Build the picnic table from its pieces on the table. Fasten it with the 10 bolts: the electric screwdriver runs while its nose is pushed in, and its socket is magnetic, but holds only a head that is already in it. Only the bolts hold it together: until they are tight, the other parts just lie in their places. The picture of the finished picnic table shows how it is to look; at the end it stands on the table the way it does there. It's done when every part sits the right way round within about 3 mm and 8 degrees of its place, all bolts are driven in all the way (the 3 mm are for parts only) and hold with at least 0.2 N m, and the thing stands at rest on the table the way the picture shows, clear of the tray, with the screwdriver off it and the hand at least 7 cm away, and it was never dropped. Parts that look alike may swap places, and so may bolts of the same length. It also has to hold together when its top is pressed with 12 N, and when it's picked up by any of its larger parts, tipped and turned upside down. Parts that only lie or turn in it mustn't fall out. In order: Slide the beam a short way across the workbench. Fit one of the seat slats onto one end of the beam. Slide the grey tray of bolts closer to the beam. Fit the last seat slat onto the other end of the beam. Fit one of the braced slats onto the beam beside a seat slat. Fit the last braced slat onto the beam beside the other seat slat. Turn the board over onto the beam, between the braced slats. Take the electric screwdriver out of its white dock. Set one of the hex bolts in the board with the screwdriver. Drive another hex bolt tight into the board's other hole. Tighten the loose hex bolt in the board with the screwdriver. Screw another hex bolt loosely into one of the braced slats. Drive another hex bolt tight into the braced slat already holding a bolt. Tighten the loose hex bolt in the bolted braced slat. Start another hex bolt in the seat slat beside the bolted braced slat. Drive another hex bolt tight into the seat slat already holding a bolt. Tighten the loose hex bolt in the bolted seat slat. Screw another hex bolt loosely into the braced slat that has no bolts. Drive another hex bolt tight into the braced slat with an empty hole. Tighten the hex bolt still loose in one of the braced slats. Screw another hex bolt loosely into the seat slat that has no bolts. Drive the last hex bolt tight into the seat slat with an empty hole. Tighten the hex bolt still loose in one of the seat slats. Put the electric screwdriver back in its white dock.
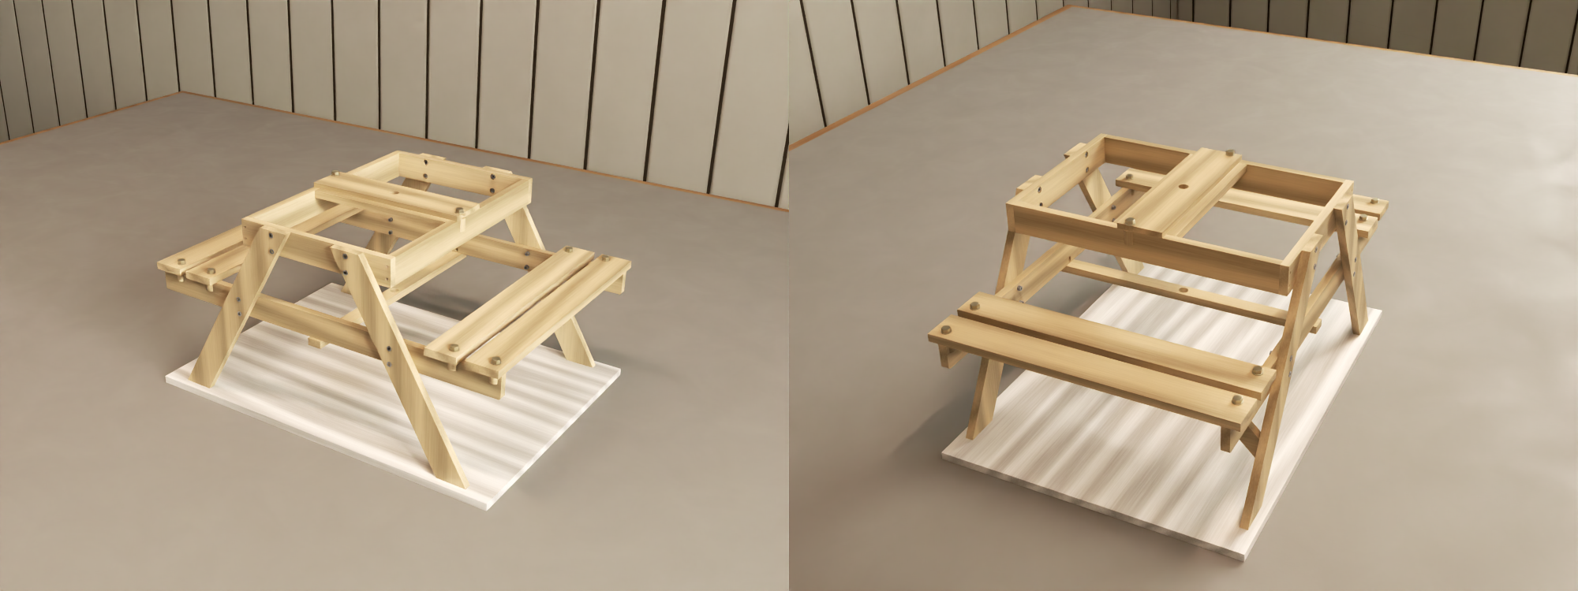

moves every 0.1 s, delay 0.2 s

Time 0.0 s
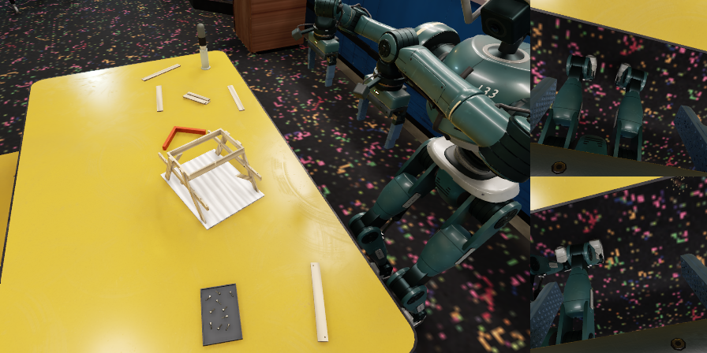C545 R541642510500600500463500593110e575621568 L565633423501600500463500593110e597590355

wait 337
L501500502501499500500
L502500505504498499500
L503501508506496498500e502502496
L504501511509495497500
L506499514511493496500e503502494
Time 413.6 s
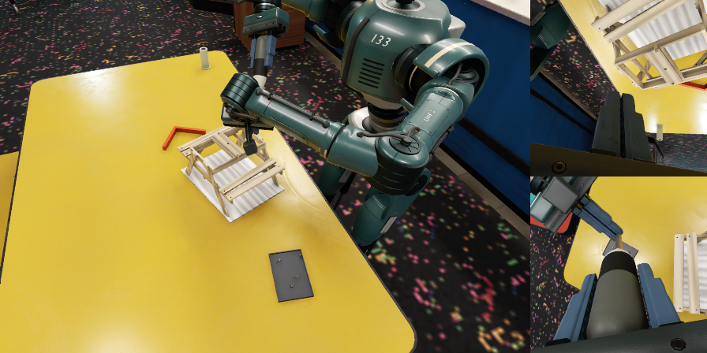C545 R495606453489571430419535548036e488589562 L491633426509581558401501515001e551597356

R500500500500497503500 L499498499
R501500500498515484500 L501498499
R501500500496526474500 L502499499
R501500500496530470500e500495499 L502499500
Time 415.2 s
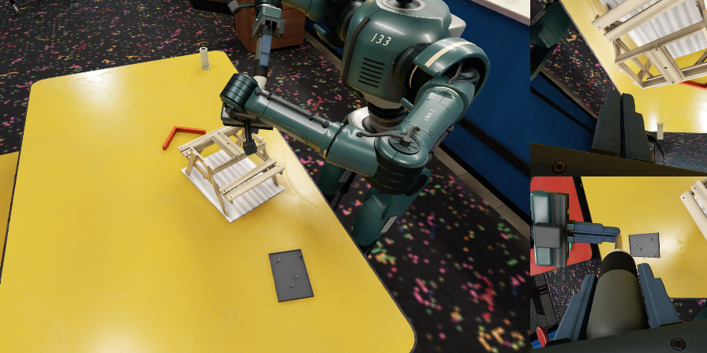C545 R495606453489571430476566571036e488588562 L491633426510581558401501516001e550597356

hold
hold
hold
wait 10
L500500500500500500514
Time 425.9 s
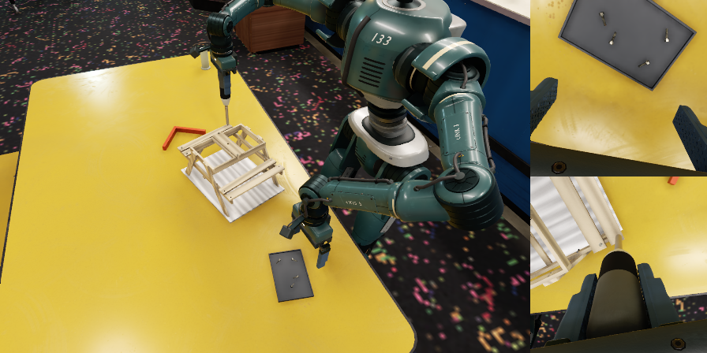C545 R464657514499600500455499589036e500601579 L526697382501600500454501589108e578604343

hold
hold
hold
hold
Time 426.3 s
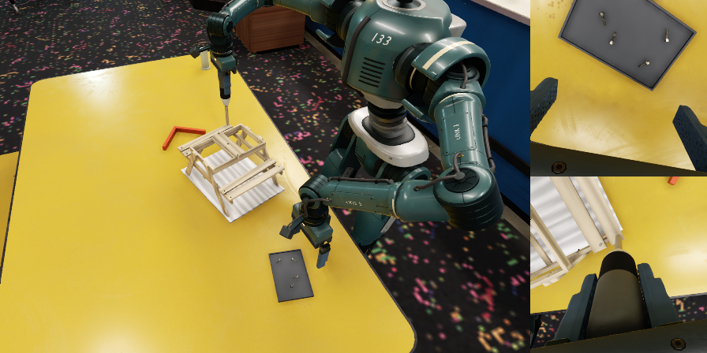C545 R464657514499600500455499589036e500601579 L526697382501600500454501589108e578604343

hold
hold
hold
hold
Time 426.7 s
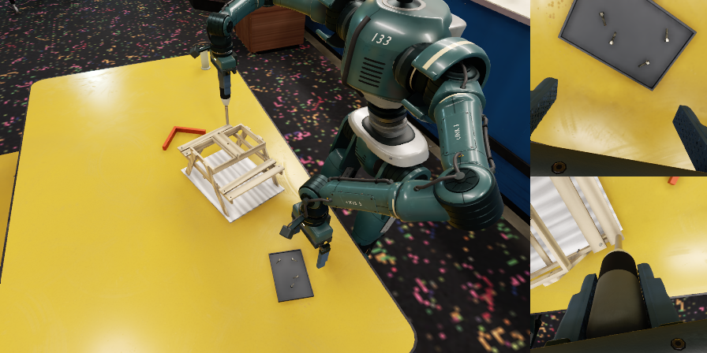C545 R464657514499600500455499589036e500601579 L526697382501600500454501589108e578604343

hold
hold
hold
hold
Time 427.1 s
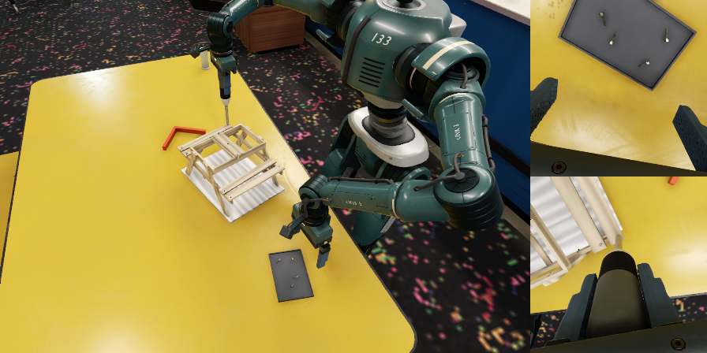C545 R464657514499600500455499589036e500601579 L526697382501600500454501589108e578604343

hold
hold
hold
hold
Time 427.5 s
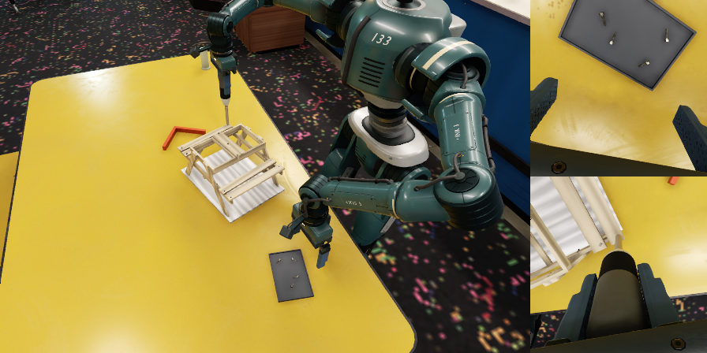C545 R464657514499600500455499589036e500601579 L526697382501600500454501589108e578604343

hold
hold
hold
hold
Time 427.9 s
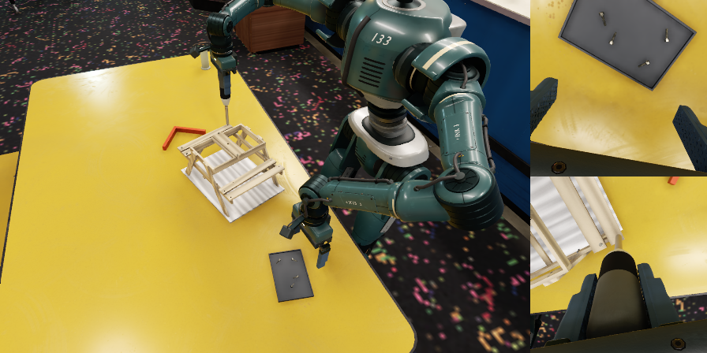C545 R464657514499600500455499589036e500601579 L526697382501600500454501589108e578604343

hold
hold
hold
hold
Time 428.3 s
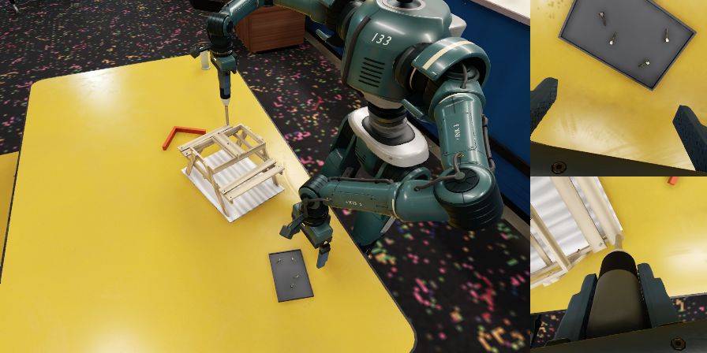C545 R464657514499600500455499589036e500601579 L526697382501600500454501589108e578604343

hold
hold
hold
hold
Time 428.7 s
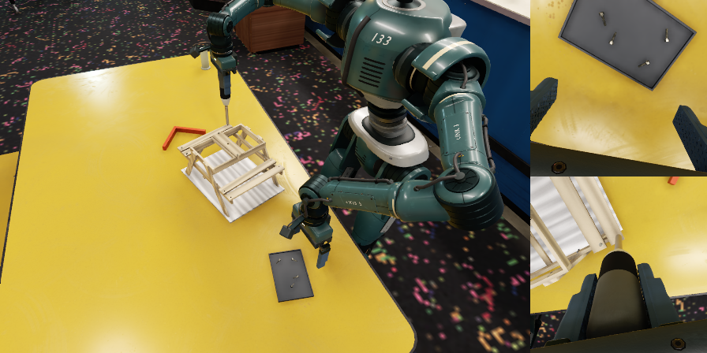C545 R464657514499600500455499589036e500601579 L526697382501600500454501589108e578604343

hold
hold
hold
hold
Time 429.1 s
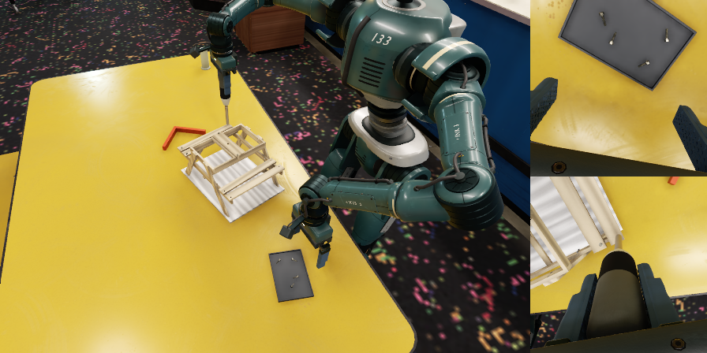C545 R464657514499600500455499589036e500601579 L526697382501600500454501589108e578604343

hold
L499501499500500500460
R500504500 L497509495500504500460
R500504499 L495519490500509500460
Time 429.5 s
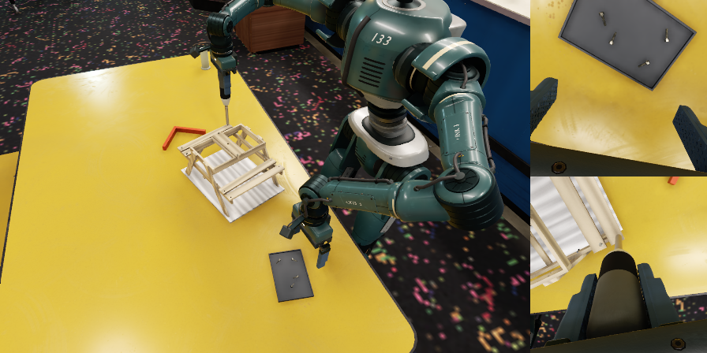C545 R464657514499600500455499589036e500601579 L526697382501600500454501589108e578604343

L493525486500513500460
R501504498 L492526485500513500460
R502503499 L493521489500510500460
L495513493500507501460
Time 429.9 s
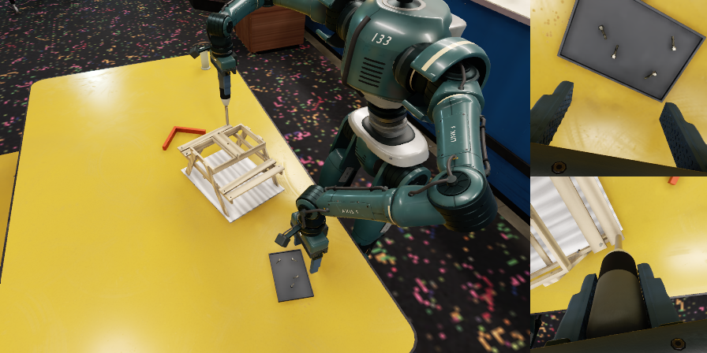C545 R464657513499600500455499589036e500601579 L525704378501600499465501593077e576607344

R501503501 L497506497500504501460
R501503502 L499502499500501500461
R500503502
hold
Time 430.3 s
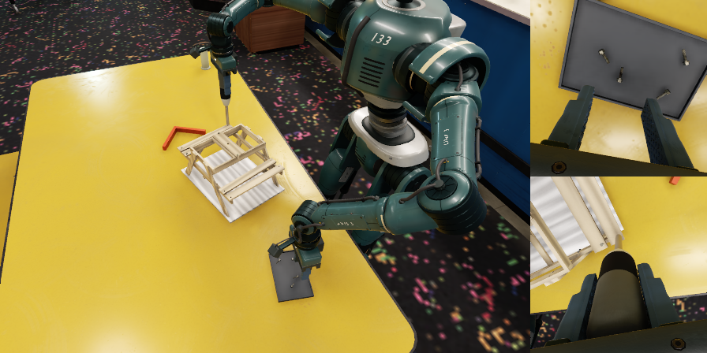C545 R464657513499600500455500589035e500601579 L522710374501600500476501597041e574610345

R499503501
R499503500
hold
R501503500
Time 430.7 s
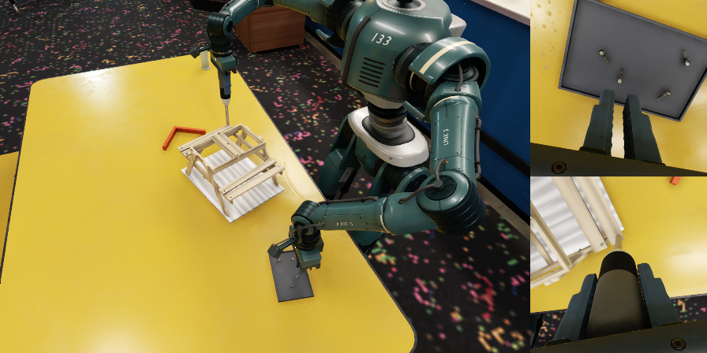C545 R464657514500600499455501589035e500601580 L522710374501600500475501597011e573610345

hold
hold
hold
hold
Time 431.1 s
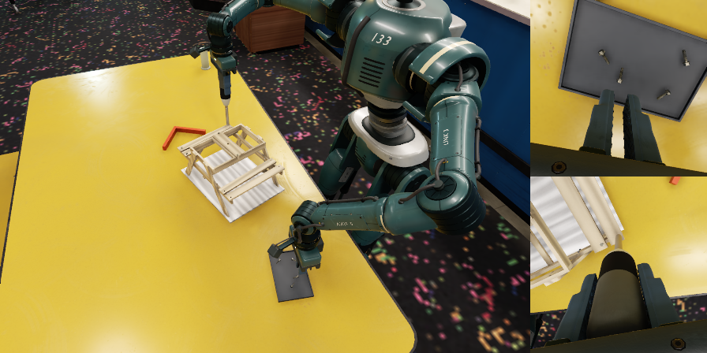C545 R464657513499600500455500589035e500601579 L522710374501600499475501597011e573610345

hold
hold
hold
hold
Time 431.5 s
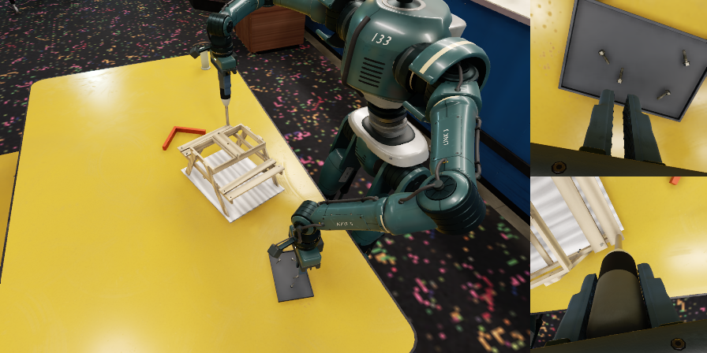C545 R464657513500600500455500589035e500601579 L522710374501600499475501597011e573610345

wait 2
L500502500
L499510500
R500504501 L499517500
L500518500
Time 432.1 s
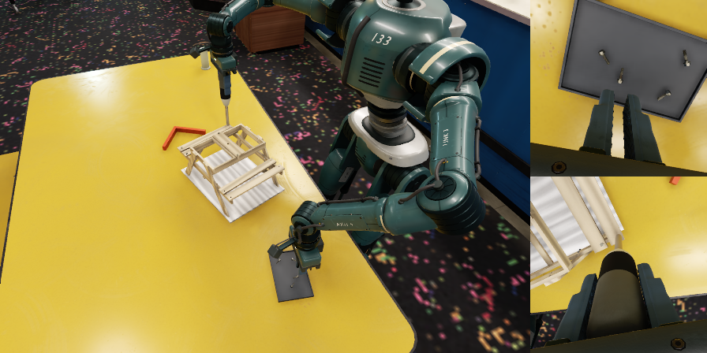C545 R464657513499600500455500589035e500601579 L522712374501600499475501597011e573611345

L500514500
L500510500
L500506500
R501504500 L500505500
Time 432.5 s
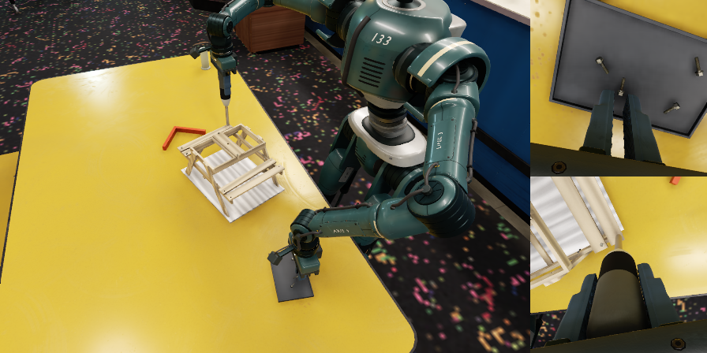C545 R464658513500600499455500589035e500601579 L522718374501600499475501597011e571614346

L500504500
hold
R500504501
hold
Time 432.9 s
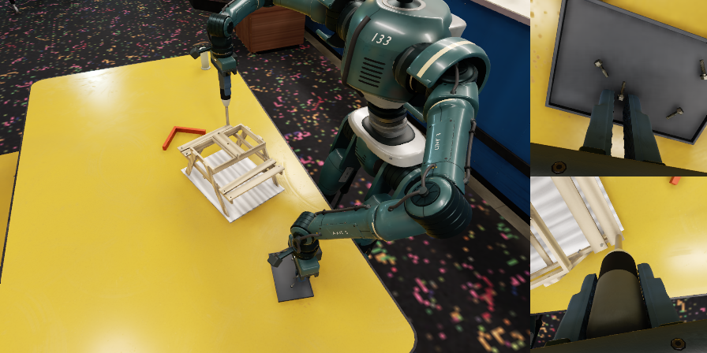C545 R464658513499600500455500589035e500601579 L522720374501600499475501597011e571615347

hold
R500504500
hold
hold
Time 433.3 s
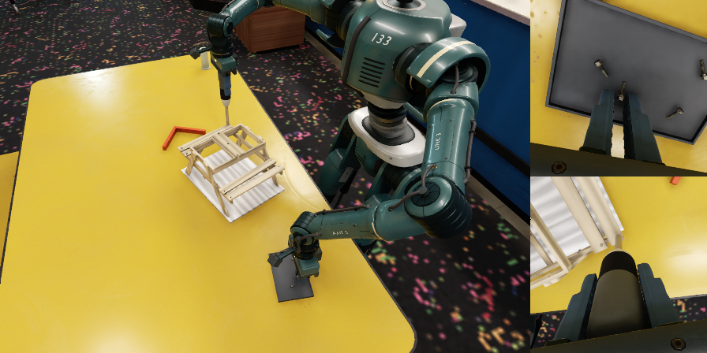C545 R464658513499600499455500589035e500601579 L522720374501600499475501597011e571615347

hold
hold
hold
hold
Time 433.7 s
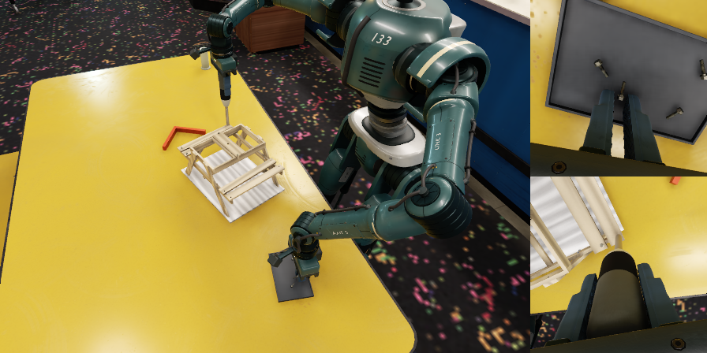C545 R464658513500600500455500589035e500601579 L522720374501600499475501597011e571615347

R501504500
hold
hold
hold
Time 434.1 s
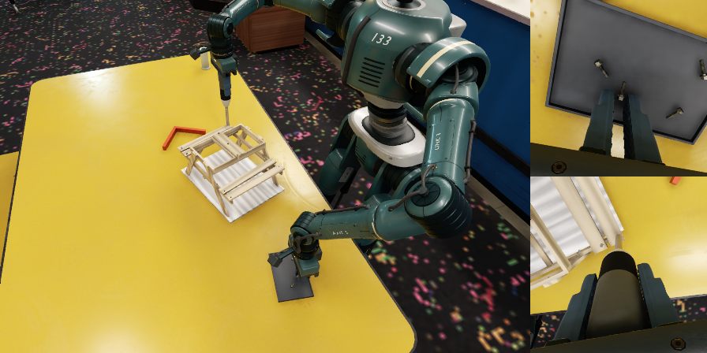C545 R464658513499600500455500589035e500601579 L522720374501600499475501597011e571615347

R500504501
hold
hold
hold
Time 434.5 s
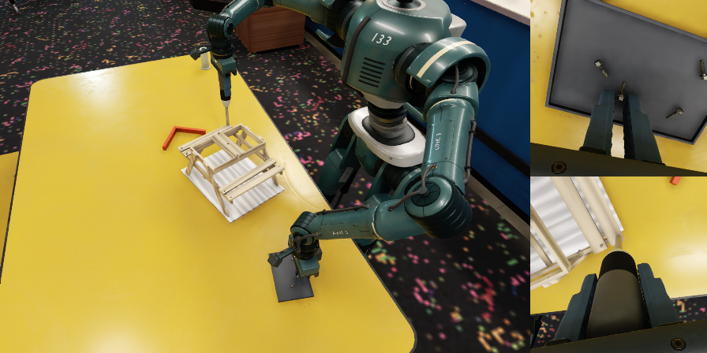C545 R464658513499600500455500589035e500601579 L522720374501600499475501597011e571615347

hold
hold
hold
hold
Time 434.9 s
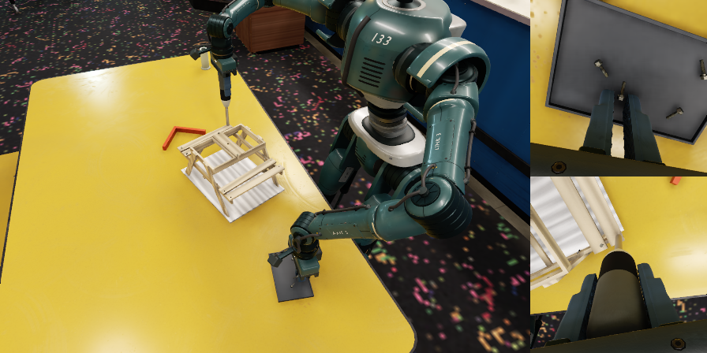C545 R464658513499600500455500589035e500601579 L522720374501600499475501597011e571615347

hold
hold
hold
R500501500 L500501500
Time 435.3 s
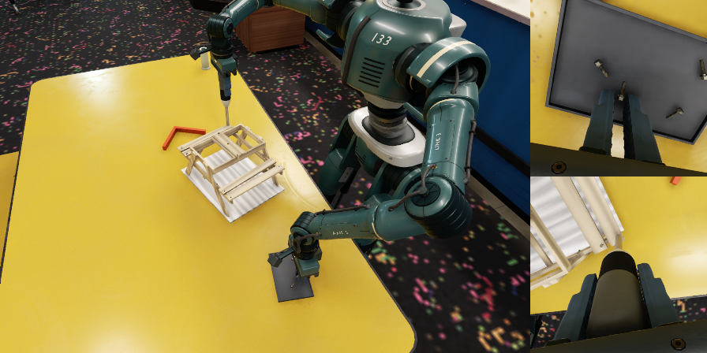C545 R464658513499600500455500589035e500601579 L522720374501600499475501597011e571615347

R500498500 L500501500500500500489
R498498499501500497500
R493500497503500493500
R488501496505500489500
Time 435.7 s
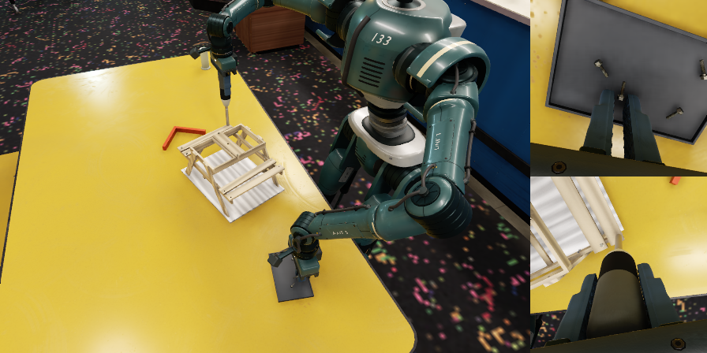C545 R464658513500600500455500589035e500601579 L522720374501600499475501597007e571615347

R485502495505500486500
R483503494506500485500
R483505493506500485500
R485506494506500487500 L499501502e495498501
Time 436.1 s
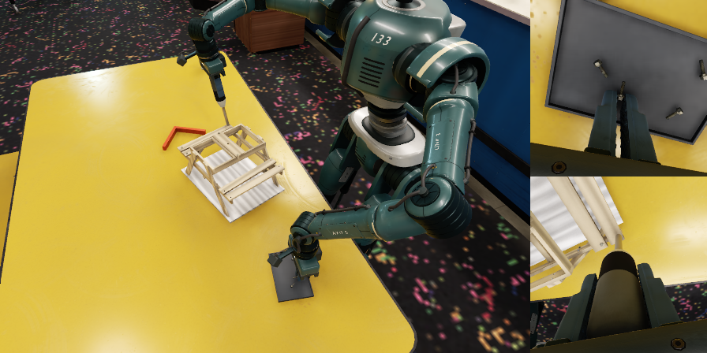C545 R458658511517598506455502589035e493602571 L522720374501600499475501597006e571615347

R488506495505500489500e485502471 L498501506500500500514
R492504497503500493500 L498500506500500500506
R496500499501500497500 L499500503
R498496500
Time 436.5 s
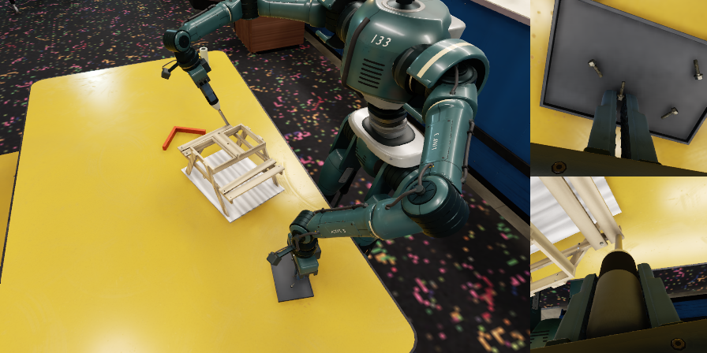C545 R451660508535593514456504590035e484603556 L522720376501600499475501597011e569614347

R497491500
R494486497499498500500 L497500499
R492482492498495501500 L494500498
R488484487495488502500 L492500498
